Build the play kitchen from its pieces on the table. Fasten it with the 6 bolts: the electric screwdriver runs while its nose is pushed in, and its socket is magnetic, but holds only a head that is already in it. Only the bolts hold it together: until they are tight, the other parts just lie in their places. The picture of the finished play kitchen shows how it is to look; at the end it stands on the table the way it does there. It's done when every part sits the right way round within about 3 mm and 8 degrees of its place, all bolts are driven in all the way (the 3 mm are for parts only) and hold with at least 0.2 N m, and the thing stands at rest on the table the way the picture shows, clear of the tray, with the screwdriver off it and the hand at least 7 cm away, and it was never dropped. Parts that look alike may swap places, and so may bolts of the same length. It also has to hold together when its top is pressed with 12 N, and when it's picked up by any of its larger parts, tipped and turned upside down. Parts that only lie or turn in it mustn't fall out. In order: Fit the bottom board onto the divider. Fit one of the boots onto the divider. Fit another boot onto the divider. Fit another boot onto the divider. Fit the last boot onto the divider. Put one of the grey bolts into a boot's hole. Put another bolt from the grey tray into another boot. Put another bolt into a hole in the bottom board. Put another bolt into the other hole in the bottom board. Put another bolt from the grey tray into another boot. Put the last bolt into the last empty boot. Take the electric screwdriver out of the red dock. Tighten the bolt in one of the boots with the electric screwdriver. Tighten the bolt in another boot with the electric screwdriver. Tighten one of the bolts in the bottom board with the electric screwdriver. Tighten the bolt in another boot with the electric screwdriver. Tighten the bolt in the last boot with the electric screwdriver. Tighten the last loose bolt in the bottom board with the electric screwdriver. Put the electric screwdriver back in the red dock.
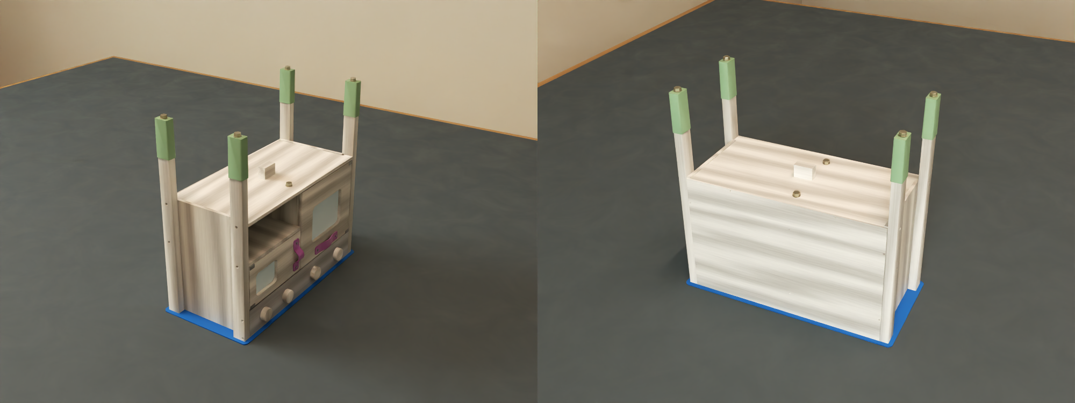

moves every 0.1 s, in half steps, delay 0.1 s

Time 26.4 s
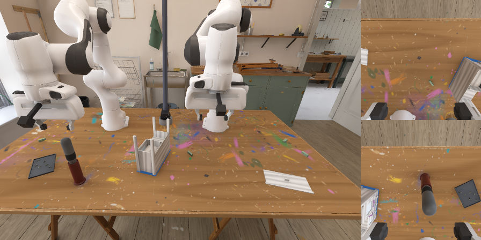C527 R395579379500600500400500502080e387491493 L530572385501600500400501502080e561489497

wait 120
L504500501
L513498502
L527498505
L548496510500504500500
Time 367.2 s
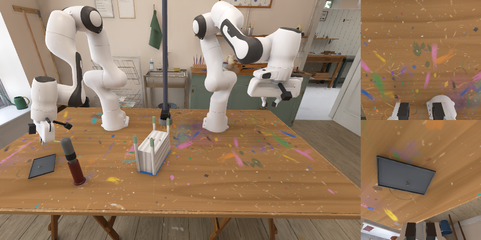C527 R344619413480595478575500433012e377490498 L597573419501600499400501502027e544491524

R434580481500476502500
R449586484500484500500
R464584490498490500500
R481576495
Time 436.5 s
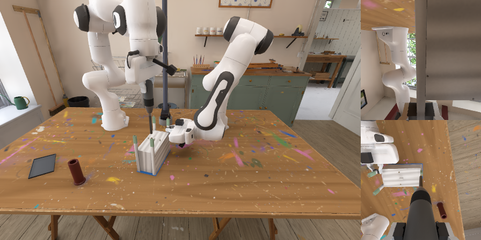C527 R472550400500600501469501405035e400491497 L484618447405509530470500405008e576505463

R499522496 L500504500
R500520498
R500514500 L500502500
R500512502
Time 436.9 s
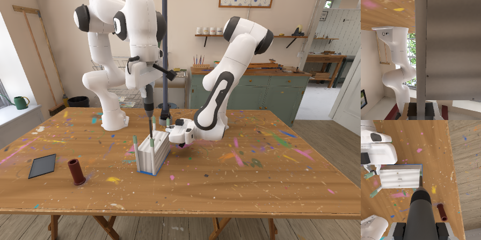C527 R471555400500600501469501405035e400492496 L484618447405509530470500405008e576505463

R500514502
hold
R498510502
hold
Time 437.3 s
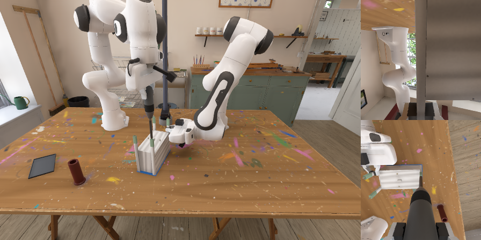C527 R472556400500600500469500405035e400491496 L484618447405509530470500405008e576505463

R498508502 L500504500
R498512500
hold
R500510500 L500502500
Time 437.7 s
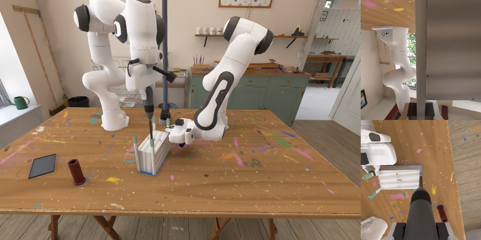C527 R471556400501600500469500405035e400491497 L484618447405509530470500405008e576505463

R500512502
hold
hold
R500512500
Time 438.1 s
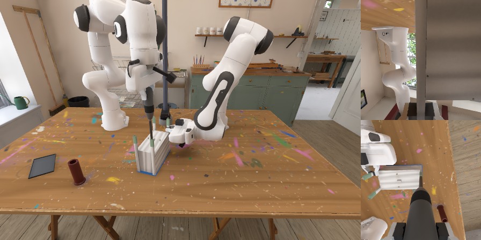C527 R471557400501600500469500405035e400491497 L484618447405509530470500405008e576505463

hold
R498512500 L500504500
R498512502
R498512502502502502500
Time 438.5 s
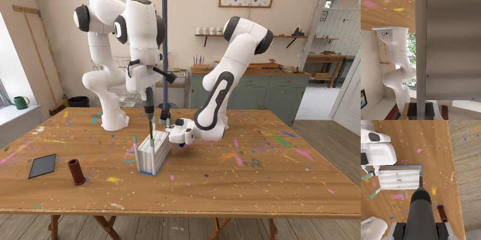C527 R471557400501600500469500405035e400491496 L484618447405509530470500405008e576505463

L500502500
R500514500
hold
hold
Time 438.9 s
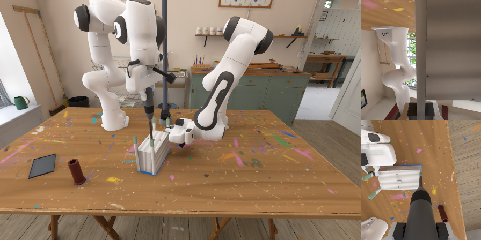C527 R471557400501600500468500405035e400491496 L484618447405509530470500405008e576505463

hold
R498512502
L500504500
R498514502
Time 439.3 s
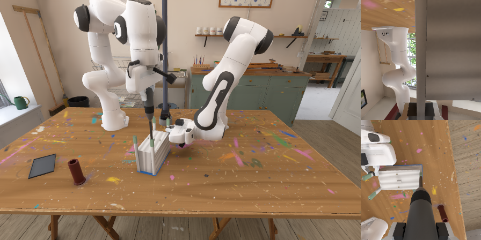C527 R471557400501600500468500405035e400491496 L484618447405509530470500405008e576505463

hold
L500502500
hold
R498512502500502502500
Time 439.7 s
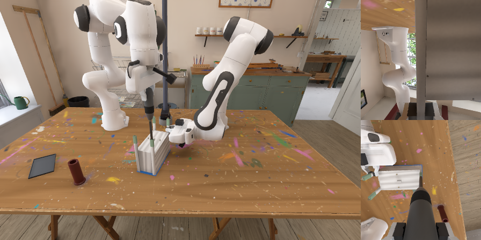C527 R471557400501600500468500405035e400491496 L484618447405509530470500405008e576505463

hold
hold
R498514500502500502500
L500504500
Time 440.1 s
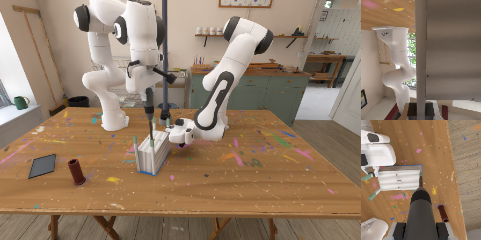C527 R471557400501600500468500405035e400491497 L484618447405509530470500405008e576505463

hold
R500498500500502500500
R500498500500500500500
hold
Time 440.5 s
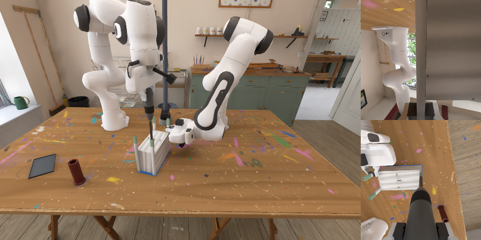C527 R471557400501600500468500405035e400491497 L484618447405509530470500405008e576505463

hold
hold
hold
L500502500
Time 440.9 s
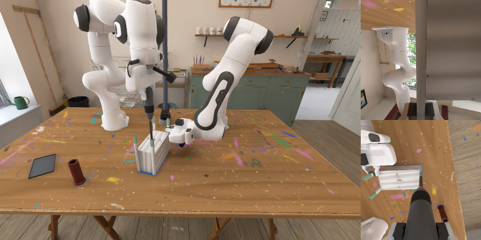C527 R471557400501600500468500405035e400491497 L484618447405509530470500405008e576505463

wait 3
L500504500
hold
L500502500
R500498500
R500490500
R501478506
R503464516
R509480539 L500504500
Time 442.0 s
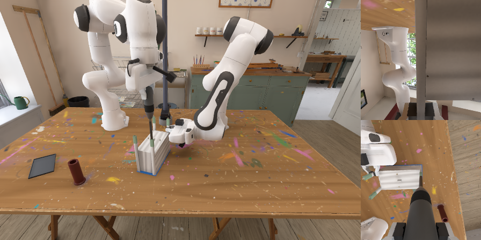C527 R471555400501600500468500405035e400491497 L484618447405509530470500405008e576505463

R515514562
R517540574500500502500
R515544575 L500502500
R511544565
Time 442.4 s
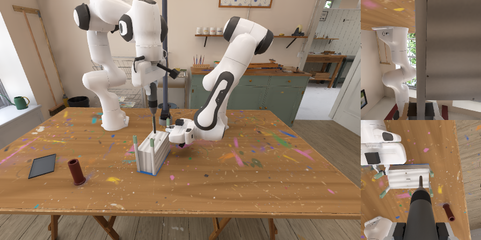C527 R474557412500600500468500405035e397489503 L484618447405509530470500405008e576505463

R510540555
R509536539
R508532525
R504526513
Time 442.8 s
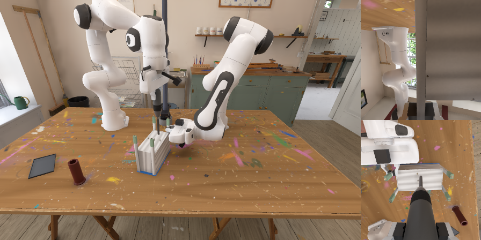C527 R476566423500600500468500405035e394488508 L484618447405509530470500405008e576505463

R501516508 L500504500
R501506504
hold
L500502500
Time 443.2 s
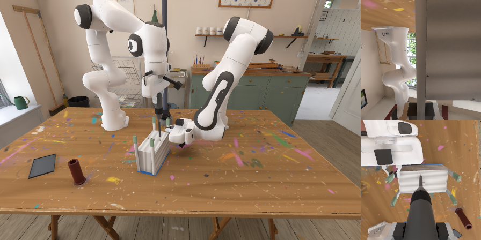C527 R477570426500600500468500405035e395489508 L484618447405509530470500405008e576505463

hold
hold
hold
hold
hold
L500504500
hold
hold
L500502500
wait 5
L500504500
R500502500
R500512500
R500520500 L500502500
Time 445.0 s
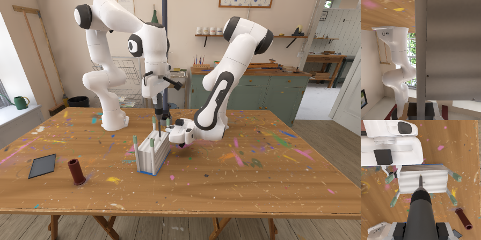C527 R477571426500600500468500405035e395489508 L484618447405509530470500405008e576505463

R500522500
R500518500
R500514500
R500514500
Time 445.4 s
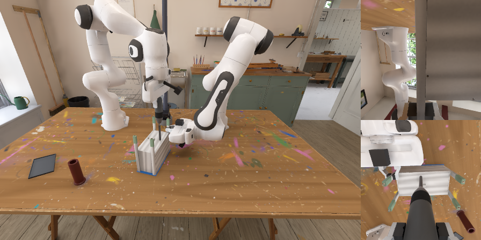C527 R477575426500600500468500405035e396489507 L484618447405509530470500405008e576505463

R498514502
L500504500
hold
R498508502
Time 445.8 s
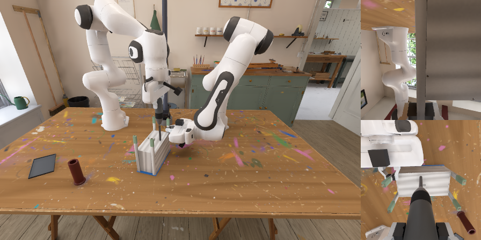C527 R477576426500600500468500405035e396489507 L484618447405509530470500405008e576505463

R498510502 L500502500
hold
R498510500502502502500
hold
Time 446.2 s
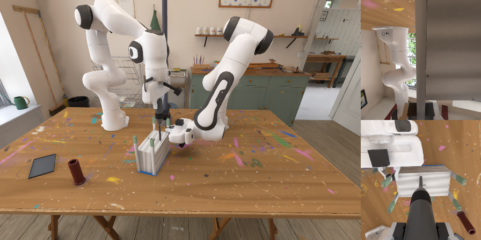C527 R477576426500600500468500405035e396489507 L484618447405509530470500405008e576505463

R498512502
L500504500
hold
hold
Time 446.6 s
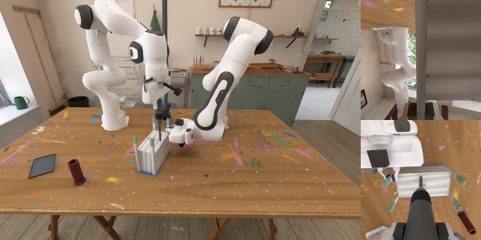C527 R477576426500600500467500406035e396489507 L484618447405509530470500405008e576505463

R498512502 L500502500
hold
hold
hold
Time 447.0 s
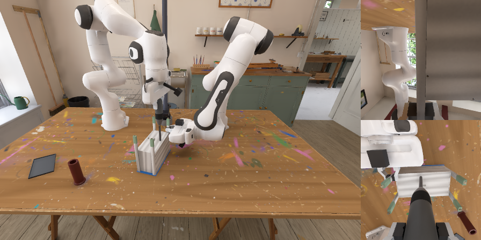C527 R477577426500600500467500406035e396489507 L484618447405509530470500405008e576505463

R498512502
L500504500
hold
hold
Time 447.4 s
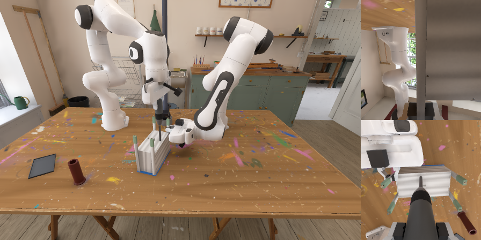C527 R477577426500600500467500406035e396489507 L484618447405509530470500405008e576505463

R498512502 L500502500
hold
hold
R498512502500502502500
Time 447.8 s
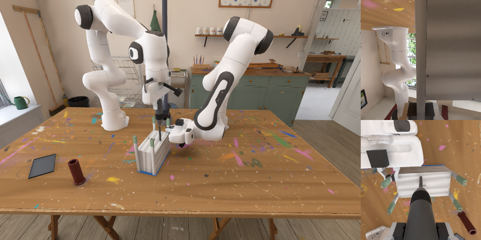C527 R477577426500600500467500406035e396489507 L484618447405509530470500405008e576505463

hold
R496512501 L500504500
R496512501
hold
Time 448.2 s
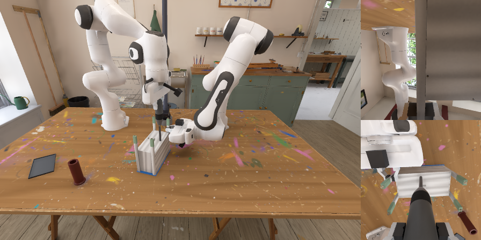C527 R477577426500600500467500406035e396489507 L484618447405509530470500405008e576505463

L500502500
hold
R498512502
hold
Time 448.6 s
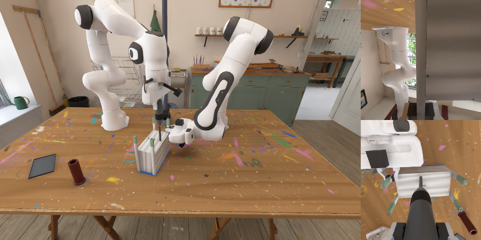C527 R477577426500600500467500406035e396489507 L484618447405509530470500405008e576505463

R498512500
L500504500
hold
hold
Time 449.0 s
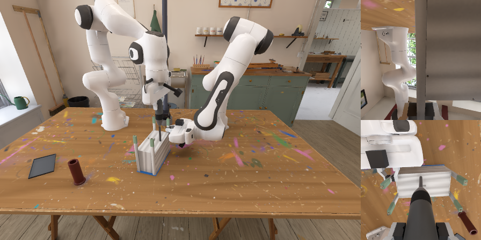C527 R477577426500600500467500406035e396489507 L484618447405509530470500405008e576505463

R496512503500502502500 L500502500
hold
R500498500500500500500
hold
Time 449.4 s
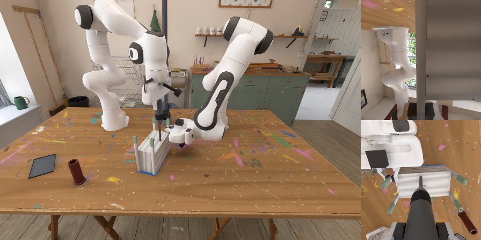C527 R477577426500600500466500406035e396489507 L484618447405509530470500405008e576505463

hold
R500504500
hold
hold
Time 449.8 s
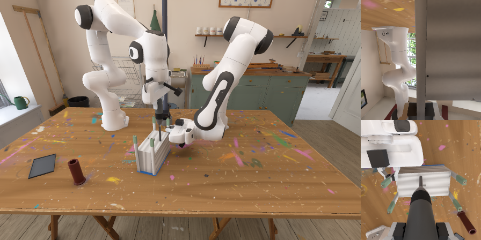C527 R477577426500600500467500405035e396489507 L484618447405509530470500405008e576505463

hold
hold
hold
L500504500
hold
L500502500
hold
hold
hold
hold
L500504500
hold
hold
L500502500
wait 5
L500504500
hold
L500502500
hold
hold
hold
R500500500
R500492500 L500504500
R500476500
R500452500
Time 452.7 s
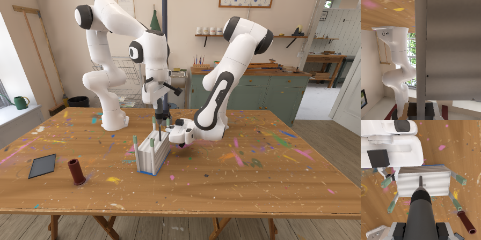C527 R477576426500600500467500405035e396489507 L484618447405509530470500405008e576505463

R503430504 L500502500
R508418513
R515414528
R520422547
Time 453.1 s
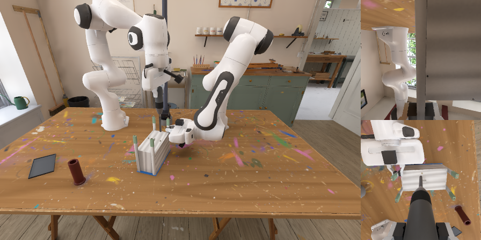C527 R478561428500600500467500406035e393488510 L484618447405509530470500405008e576505463

R525438561
R525452565502500502500
R522468559 L500504500
R521486549
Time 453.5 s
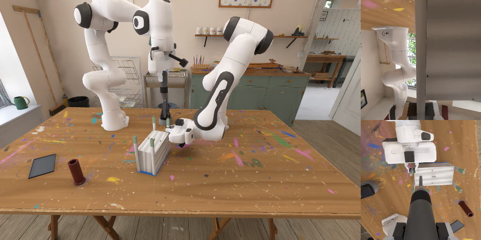C527 R483549440500600500467500406035e390488516 L484618447405509530470500405008e576505463

R516500536
R510508523 L500502500
R502510510
hold
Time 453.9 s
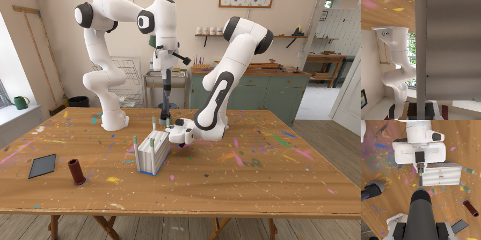C527 R486550447499600500467500406035e389488518 L484618447405509530470500405008e576505463

R500500500
hold
hold
L500504500
hold
hold
L500502500
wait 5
L500504500
hold
L500502500
hold
hold
hold
hold
R500504500 L500504500
R500514498
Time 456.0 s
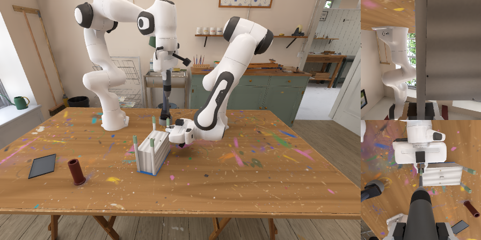C527 R486550447500600501467500406035e389488518 L484618447405509530470500405008e576505463

R500520498
R500522500 L500502500
R500518500
R500514500
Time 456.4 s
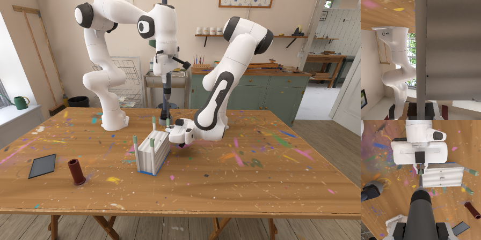C527 R486554447500600501467501406035e390488517 L484618447405509530470500405008e576505463

R498514500500502500500
hold
R498508502
R498508502 L500504500
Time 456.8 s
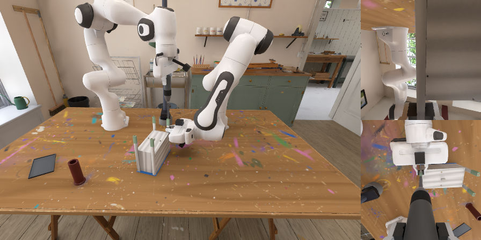C527 R486556446500600500466501406035e390488518 L484618447405509530470500405008e576505463

R498510502
R498508500
R498510500 L500502500
hold
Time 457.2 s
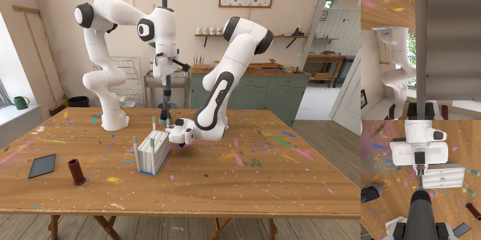C527 R486556447500600500466500406035e390488518 L484618447405509530470500405008e576505463

R498510500
hold
R498510500
hold
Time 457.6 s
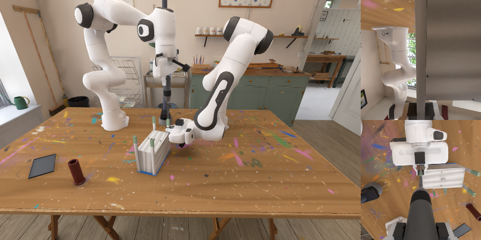C527 R486556447501600500466500406035e389488518 L484618447405509530470500405008e576505463

R500512500 L500504500
hold
hold
L500502500
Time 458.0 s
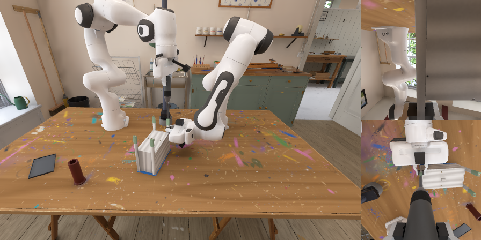C527 R486557447500600500466500406035e390488518 L484618447405509530470500405008e576505463

hold
hold
R498512502
R498512502500502500500
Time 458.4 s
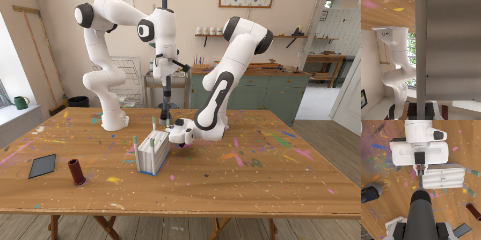C527 R486557447500600500466500406035e390488518 L484618447405509530470500405008e576505463

R498510500 L500504500
hold
R500512500500500502500
L500502500
